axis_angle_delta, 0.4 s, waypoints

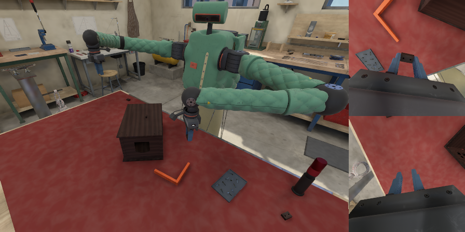R 675 -437 1082, 0 0 -100, -8 100 0, 26. L 651 286 926, 0 0 -100, -65 -76 0, 33. Base. Camera 1141 603 1434, -63 -53 -56, -65 76 1

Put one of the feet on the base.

right position: 0.0 0.0 0.1; rotation: 0.32 -0.94 -0.10 0.1
left position: 5.2 -7.7 3.5; rotation: -0.04 -0.04 -1.00 2.7; gripper: 0.0
base: 0.0 0.0 0.0
